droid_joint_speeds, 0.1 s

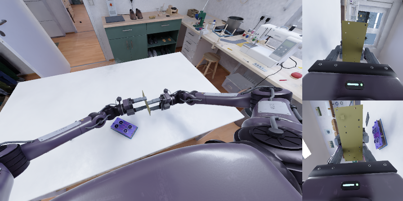R joints 51 65 -91 95 1 60 -39, 434 -122 169, 0 100 0, 0 0 -100, 63. L joints 57 35 -96 88 6 37 -33, 464 -103 169, 0 -100 0, 0 0 100, 78. Torso joints 725. Base. Camera 125 -25 667, 56 -19 -81, -33 -95 0

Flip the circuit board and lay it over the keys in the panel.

[0.00, 0.00, 0.00, 0.00, 0.00, 0.00, 0.00, 0.47, 0.00, 0.00, 0.00, 0.00, 0.00, 0.00, 0.00, 0.34, 0.000, 0.000, 0.000, 0.00]
